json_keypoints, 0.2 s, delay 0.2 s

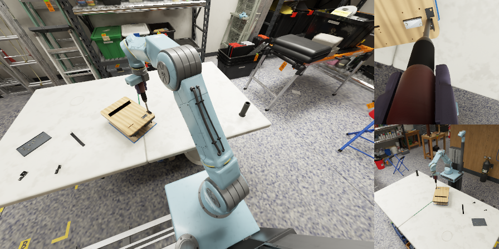R 625 181 269, -3 3 -100, 56 -83 -4, 34. Base. Camera 11 158 673, 59 -21 -78, -34 -94 0
{"arm": {"points": [627.9, 177.3, 389.3, 609.4, 203.7, 270.5, 639.7, 158.6, 268.3]}, "base": [0.0, 0.0, 0.000]}

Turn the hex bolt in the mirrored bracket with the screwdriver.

{"arm": {"points": [626.7, 180.7, 388.1, 611.8, 200.7, 268.7, 636.3, 164.2, 267.6]}}
